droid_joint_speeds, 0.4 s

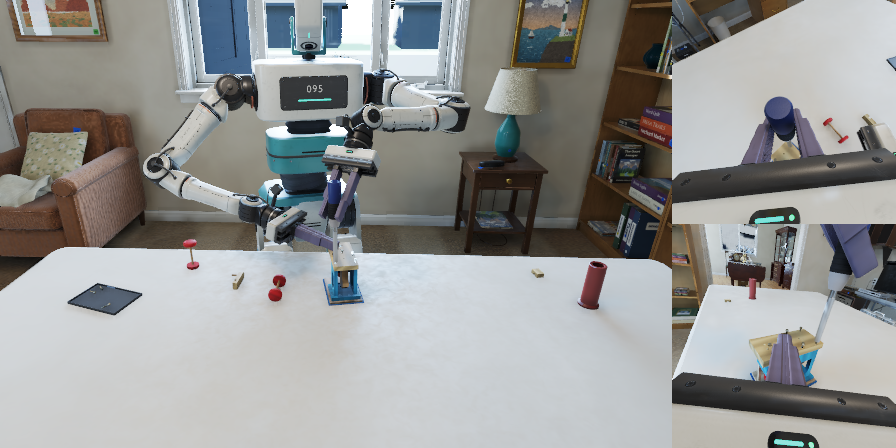R joints 25 47 -65 108 -48 -7 -88, 489 -28 118, 64 75 -20, 76 -65 1, 0. L joints 81 25 -83 100 -125 57 -141, 571 -52 240, 53 -47 -70, -68 -74 -1, 30. Torso joints 382. Base. Camera 1511 -280 642, -89 22 -40, 24 97 0

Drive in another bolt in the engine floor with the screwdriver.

[0.00, 0.00, 0.00, 0.00, 0.00, 0.00, 0.00, 0.98, 0.00, 0.00, 0.00, 0.00, 0.00, 0.00, 0.00, 1.00, 0.000, 0.000, 0.000, 0.000]
